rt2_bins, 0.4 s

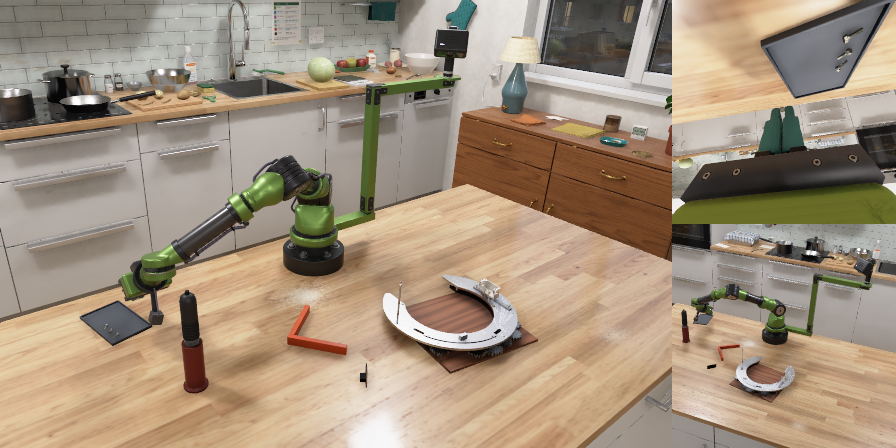R -20 -484 61, -75 -2 -66, 3 -100 0, 6. Camera 1101 -796 747, -71 56 -42, 61 79 3

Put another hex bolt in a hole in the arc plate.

0 179 170 142 129 98 163 255
